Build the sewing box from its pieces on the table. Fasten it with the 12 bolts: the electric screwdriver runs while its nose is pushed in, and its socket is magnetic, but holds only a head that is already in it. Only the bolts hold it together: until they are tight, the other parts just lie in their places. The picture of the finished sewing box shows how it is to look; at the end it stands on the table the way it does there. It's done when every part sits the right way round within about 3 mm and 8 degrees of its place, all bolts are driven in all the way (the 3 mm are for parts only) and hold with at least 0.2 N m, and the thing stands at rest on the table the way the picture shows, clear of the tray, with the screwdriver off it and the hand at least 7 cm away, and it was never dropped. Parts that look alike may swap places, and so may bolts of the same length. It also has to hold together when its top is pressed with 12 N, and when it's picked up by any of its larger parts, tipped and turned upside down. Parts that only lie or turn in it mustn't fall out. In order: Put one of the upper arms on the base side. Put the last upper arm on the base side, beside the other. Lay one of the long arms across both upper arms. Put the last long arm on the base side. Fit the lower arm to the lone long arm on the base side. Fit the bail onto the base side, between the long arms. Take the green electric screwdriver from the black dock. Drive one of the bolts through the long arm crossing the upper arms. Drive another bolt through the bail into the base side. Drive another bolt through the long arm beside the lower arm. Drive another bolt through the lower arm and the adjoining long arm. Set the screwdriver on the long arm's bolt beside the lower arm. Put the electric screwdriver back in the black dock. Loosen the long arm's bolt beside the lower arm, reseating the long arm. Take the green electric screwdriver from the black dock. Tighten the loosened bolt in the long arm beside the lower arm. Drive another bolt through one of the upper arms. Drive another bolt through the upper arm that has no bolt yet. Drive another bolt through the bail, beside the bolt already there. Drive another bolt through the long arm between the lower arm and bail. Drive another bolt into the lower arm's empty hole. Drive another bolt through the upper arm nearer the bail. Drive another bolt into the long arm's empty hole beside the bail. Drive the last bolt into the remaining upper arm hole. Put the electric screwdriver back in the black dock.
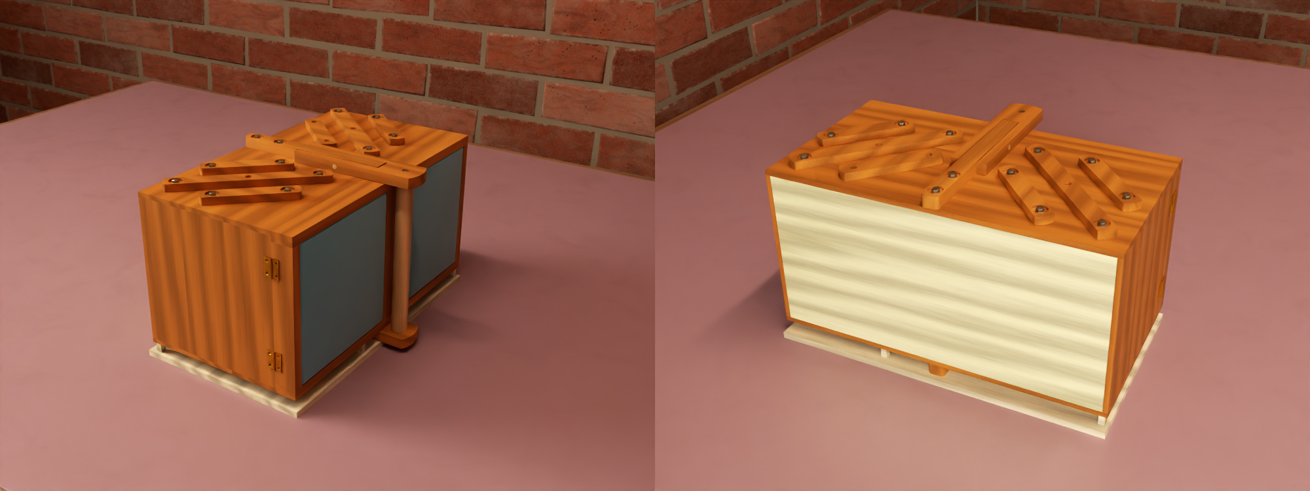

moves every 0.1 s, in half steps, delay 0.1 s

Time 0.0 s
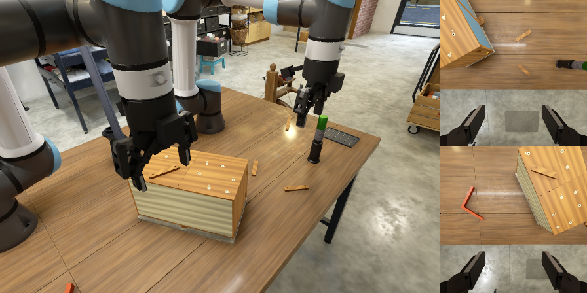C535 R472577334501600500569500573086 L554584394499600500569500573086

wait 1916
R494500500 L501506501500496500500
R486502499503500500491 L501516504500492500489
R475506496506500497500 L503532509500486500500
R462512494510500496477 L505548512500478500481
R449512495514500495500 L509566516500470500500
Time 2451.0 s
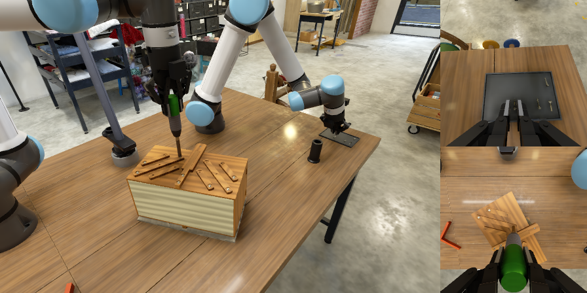C535 R465575397501600500569500572031 L621649487536587533568500426010

hold
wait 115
R500500500
hold
hold
R500500500
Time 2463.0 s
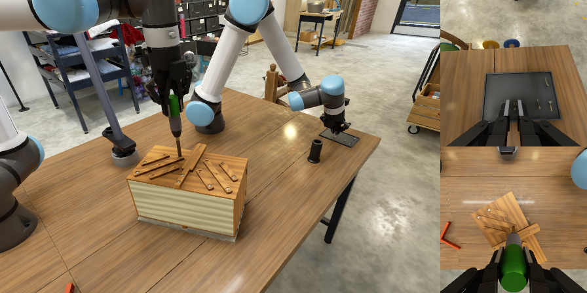C535 R465575397501600500569500572031 L621649487536587533568500426010

hold
R499502501
hold
R500504500
hold
R499504499
R499506499
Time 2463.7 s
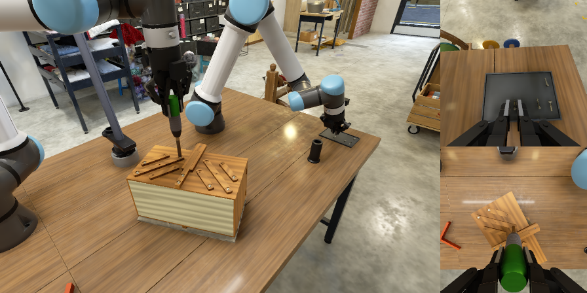C535 R465576397501600500569500572031 L621649487536587533568500426010

hold
hold
R500506500
hold
hold
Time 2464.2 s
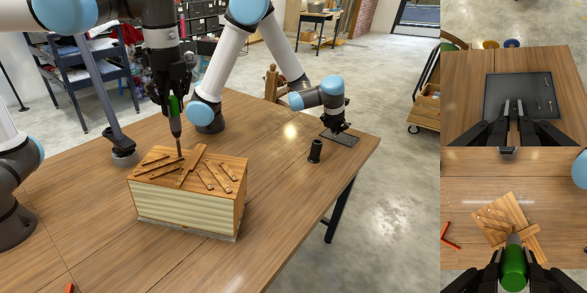C535 R465576397501600500569499572031 L621649487536587533568500426010

hold
hold
hold
hold
hold
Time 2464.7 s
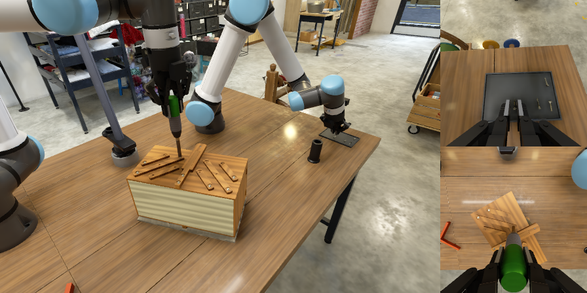C535 R465576397501600500569499572031 L621649487536587533568500426010

hold
hold
hold
hold
hold
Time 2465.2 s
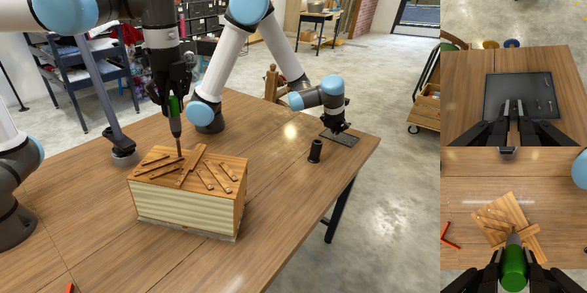C535 R465576397501600500569499572031 L621649487536587533568500426010

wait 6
R500506500
hold
hold
R500506500
hold
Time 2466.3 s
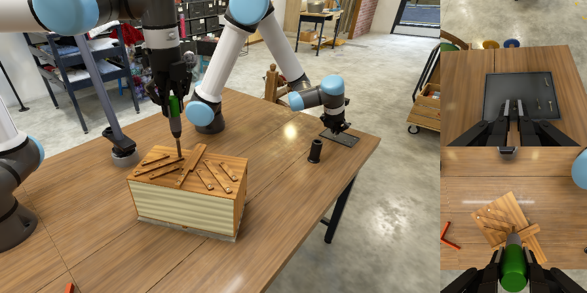C535 R465576397501600500569499572031 L621649487536587533568500426010

hold
R500508500
hold
hold
hold
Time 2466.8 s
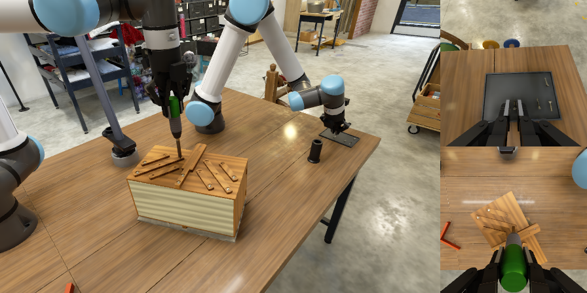C535 R465576397501600500569500572031 L621649487536587533568500426010

R500506503
hold
R500506500
hold
hold
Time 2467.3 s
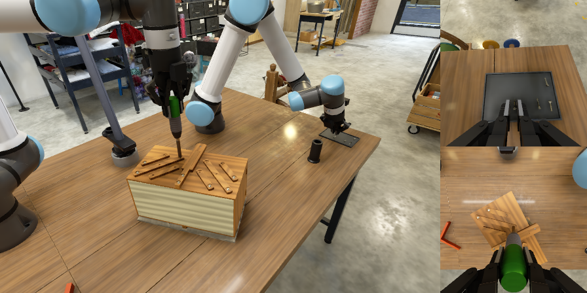C535 R465577397501600500569500572031 L621649487536587533568500426010

hold
hold
hold
hold
hold
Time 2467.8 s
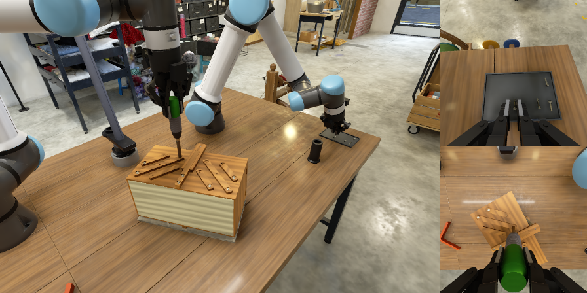C535 R465577397501600500569500572031 L621649487536587533568500426010

hold
hold
hold
hold
hold
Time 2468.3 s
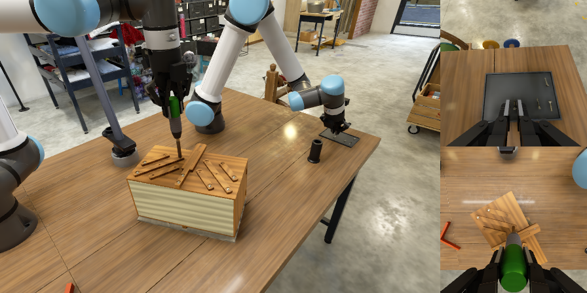C535 R465577397501600500569500572031 L621649487536587533568500426010

hold
hold
hold
hold
R500506500
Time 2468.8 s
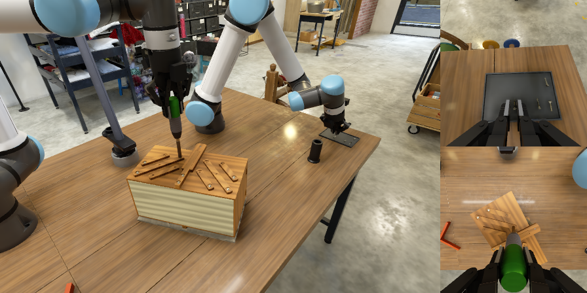C535 R465577397501600500569500572031 L621649487536587533568500426010

hold
R500506500
hold
R500506500
hold
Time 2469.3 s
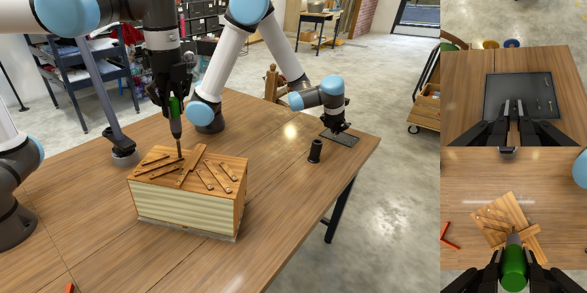C535 R465577397501600500569500572031 L621649487536587533568500426010

R500506500
hold
R500508500
hold
hold
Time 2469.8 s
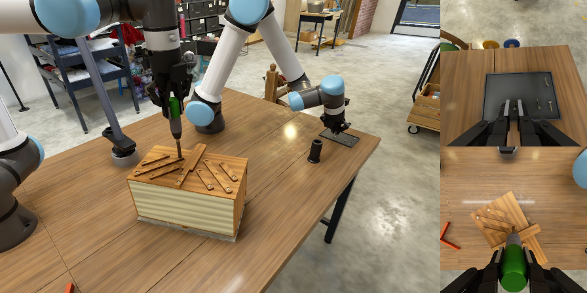C535 R465577397501600500569500572031 L621649487536587533568500426010

hold
hold
hold
hold
hold
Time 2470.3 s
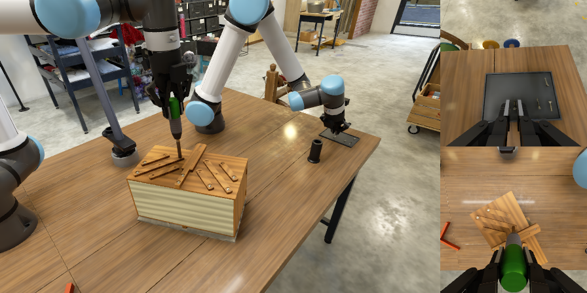C535 R465577397501600500569500572031 L621649487536587533568500426010

R500508500
hold
R499506499
hold
hold
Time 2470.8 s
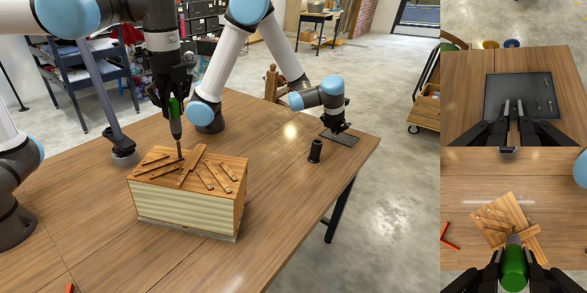C535 R465577397501600500569499572031 L621649487536587533568500426010

hold
hold
hold
R500506500
hold
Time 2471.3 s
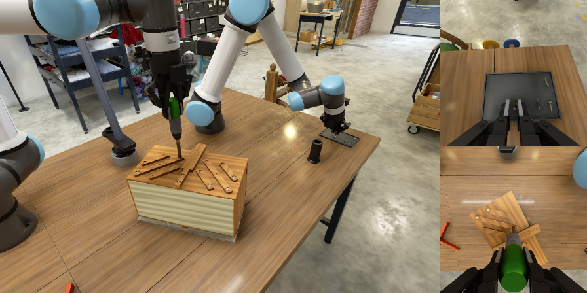C535 R465578397501600500569499572031 L621649487536587533568500426010

R500506500
hold
hold
R500508500
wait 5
R500508500
hold
hold
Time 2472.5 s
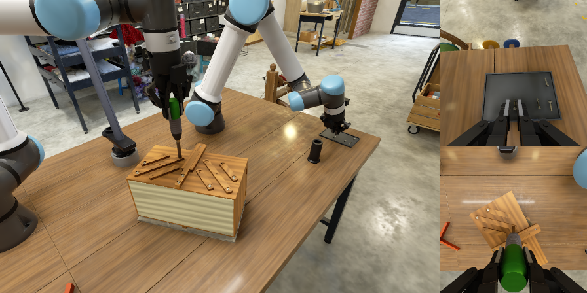C535 R465578397501600500569500572031 L621649487536587533568500426010

hold
R501508499
hold
R500508500
hold
hold
R500508500
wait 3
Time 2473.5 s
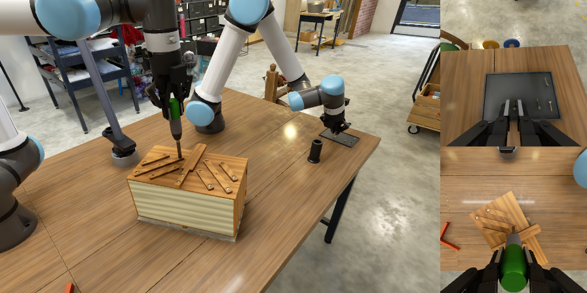C535 R465578397501600500569500572031 L621649487536587533568500426010

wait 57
L503506500
L503510500
L503514500
L501516499
L501516499
L500510500
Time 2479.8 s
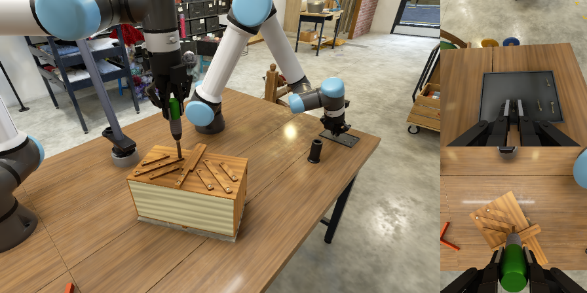C535 R465578397501600500569500572031 L621652487536587533568500427010

L500506500
hold
hold
L500500500500500500490
hold
